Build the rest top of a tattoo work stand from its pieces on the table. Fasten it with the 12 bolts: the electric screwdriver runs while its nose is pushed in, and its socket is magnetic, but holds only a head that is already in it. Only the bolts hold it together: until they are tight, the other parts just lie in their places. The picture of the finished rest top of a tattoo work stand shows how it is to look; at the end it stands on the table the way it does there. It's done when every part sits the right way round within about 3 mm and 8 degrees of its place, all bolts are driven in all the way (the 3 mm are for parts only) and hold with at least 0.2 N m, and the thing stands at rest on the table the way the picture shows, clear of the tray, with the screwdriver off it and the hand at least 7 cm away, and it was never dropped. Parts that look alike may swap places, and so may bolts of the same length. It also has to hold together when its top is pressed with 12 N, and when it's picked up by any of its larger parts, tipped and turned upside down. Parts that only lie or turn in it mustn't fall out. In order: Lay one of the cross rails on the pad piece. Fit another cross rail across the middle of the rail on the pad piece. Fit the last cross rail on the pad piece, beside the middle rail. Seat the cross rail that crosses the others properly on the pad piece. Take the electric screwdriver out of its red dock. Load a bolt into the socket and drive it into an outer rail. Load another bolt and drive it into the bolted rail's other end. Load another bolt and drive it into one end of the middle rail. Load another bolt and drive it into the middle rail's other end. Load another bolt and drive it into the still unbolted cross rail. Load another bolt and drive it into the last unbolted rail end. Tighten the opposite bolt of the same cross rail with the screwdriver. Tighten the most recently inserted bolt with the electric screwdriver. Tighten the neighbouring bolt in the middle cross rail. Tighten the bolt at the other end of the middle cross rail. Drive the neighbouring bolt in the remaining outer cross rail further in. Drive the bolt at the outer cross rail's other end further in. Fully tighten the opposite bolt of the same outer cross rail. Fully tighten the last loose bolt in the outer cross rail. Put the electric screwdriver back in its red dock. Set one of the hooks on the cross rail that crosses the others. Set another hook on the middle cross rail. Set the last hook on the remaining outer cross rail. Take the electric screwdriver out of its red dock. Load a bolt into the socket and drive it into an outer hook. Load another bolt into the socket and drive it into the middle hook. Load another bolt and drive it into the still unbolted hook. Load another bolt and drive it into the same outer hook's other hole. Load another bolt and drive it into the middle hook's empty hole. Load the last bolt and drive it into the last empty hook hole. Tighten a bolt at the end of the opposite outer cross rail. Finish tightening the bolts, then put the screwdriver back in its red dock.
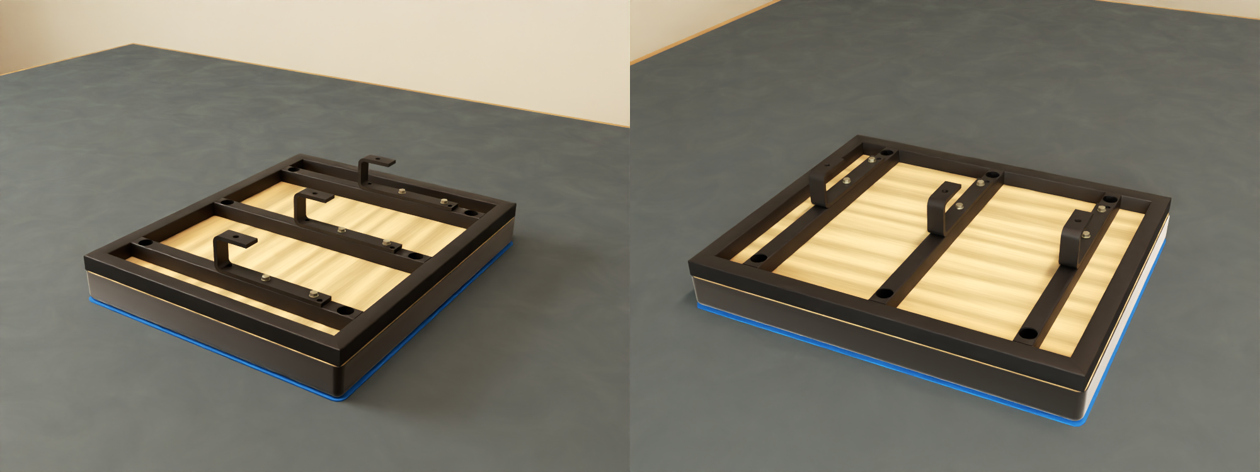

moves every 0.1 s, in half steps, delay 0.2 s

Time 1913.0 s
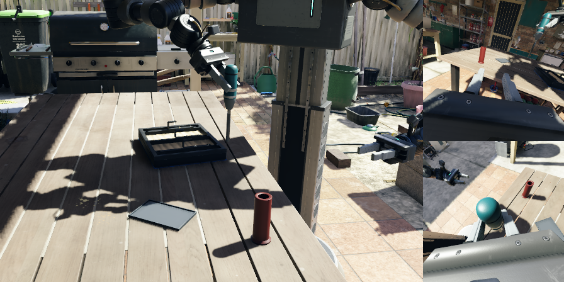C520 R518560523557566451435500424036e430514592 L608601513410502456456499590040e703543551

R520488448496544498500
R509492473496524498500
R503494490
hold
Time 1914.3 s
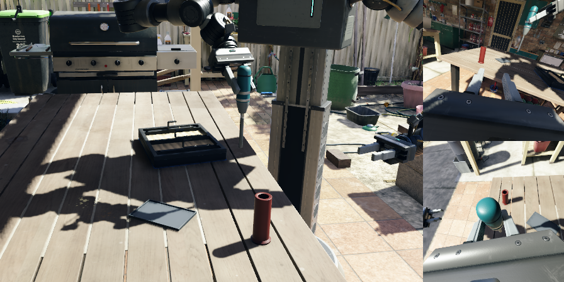C520 R523557509535564431411500455036e439514578 L608601513410502456456499590040e703543551

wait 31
R501498494
R505498478
R510498454
R513498423e531494462
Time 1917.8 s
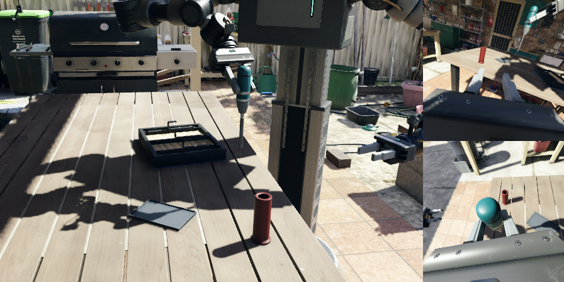C520 R523558509535564431411500455036e439514578 L608601513410502456456499590040e703543551

R516498401
R519496391
R521496391
R521496394
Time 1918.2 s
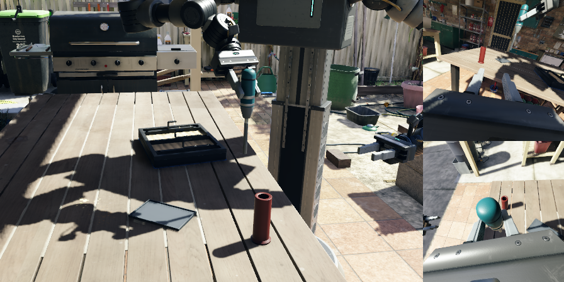C520 R526558495535564431411500455036e445514571 L608601513410502456456499590040e703543551

R521496394
R520496393
R518498397
R515506409
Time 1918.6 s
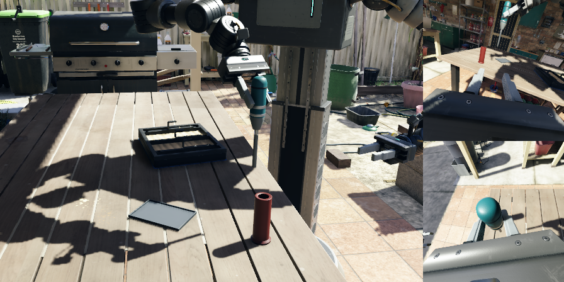C520 R530558474535564431411500455036e457513561 L608601513410502456456499590040e703543551

R510516431500502500500
R505528461
R500540487
R497550500
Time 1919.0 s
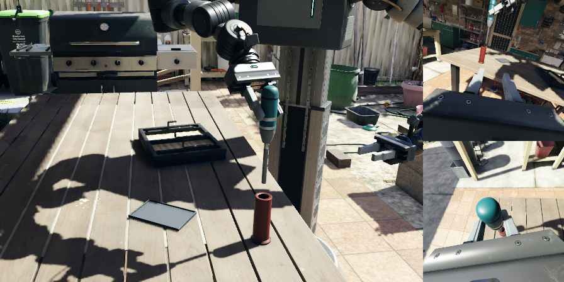C520 R533560455535564431411500455036e471511552 L609601512410502456456499590040e703543551

R497554502
R498558501
R501564502
R500566503
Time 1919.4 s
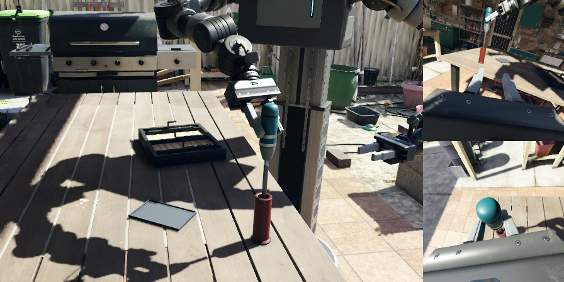C520 R533570453534564431411500455036e475518552 L608601513410502456456499590040e703543551

R500564503
R500558503
R500548503
R500536503
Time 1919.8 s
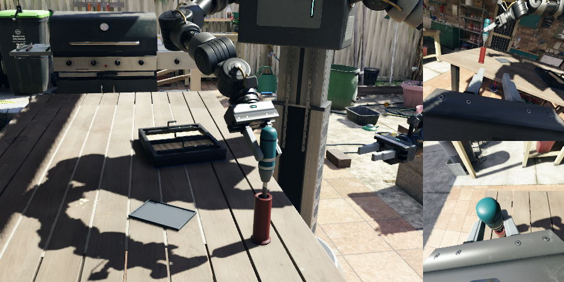C520 R533582453534564431411500455036e477524553 L609601512410502456456499590040e703543551

R498522501
R500512503
R500506503
hold
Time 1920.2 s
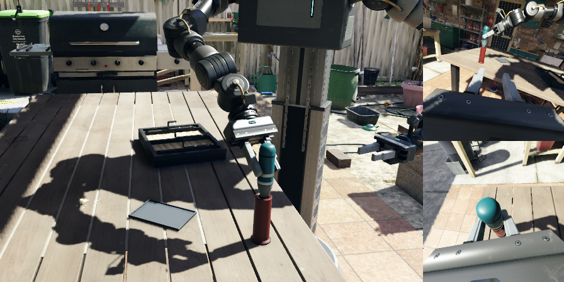C520 R533591453534564431411500455036e480529554 L609601512410502456456499590040e703543551

hold
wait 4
R500500500
R500504500
R498506501
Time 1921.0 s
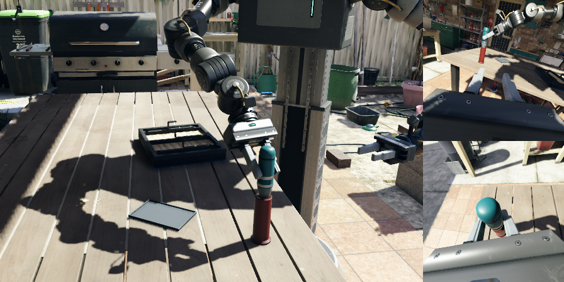C520 R533591453534564431411500455036e480529554 L609601512410502456456499590040e703543551

R501504502
R501502502499500498500
hold
hold
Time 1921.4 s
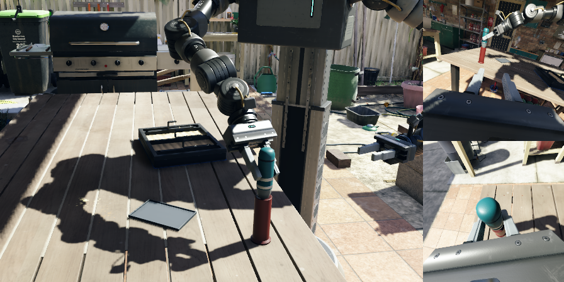C520 R533593453534564431411500455036e480530554 L608601513410502456456499590040e703543551

hold
hold
hold
R503500500
R503502500
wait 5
R502504499500498500524
hold
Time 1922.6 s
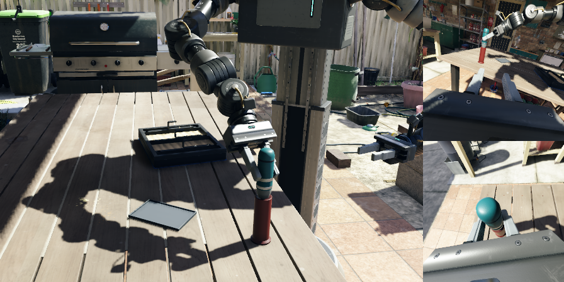C520 R533593453534564431410500455036e480530554 L608601513410502456456499590040e703543551

hold
hold
R498500501500502500510
R496494508
